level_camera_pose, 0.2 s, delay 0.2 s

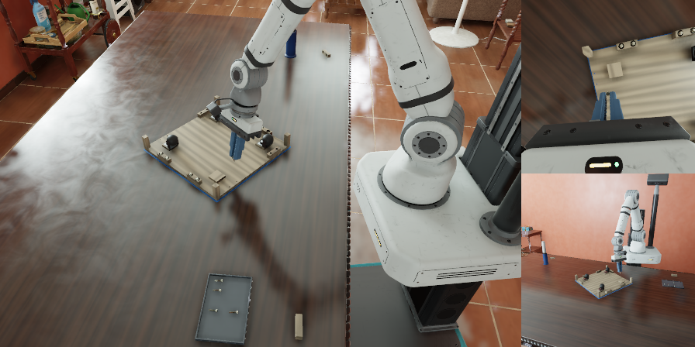R -64 696 823, -17 97 -14, -66 -1 75, 6. Base. Camera 776, 0 68 73, 100 0 0
R484674456483597486434499575006 B500500500

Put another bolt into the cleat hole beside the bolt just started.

R494674476474594476430499572004
